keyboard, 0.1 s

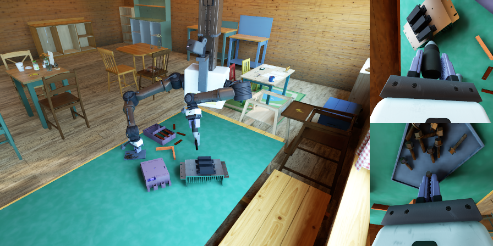R -331 998 1243, 7 99 9, -79 0 61, 4. L 65 742 1165, 10 82 -57, -67 48 57, 37. Base. Camera 1024, 0 53 85, 100 0 0

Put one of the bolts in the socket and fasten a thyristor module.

R> r14 x4 L> x36
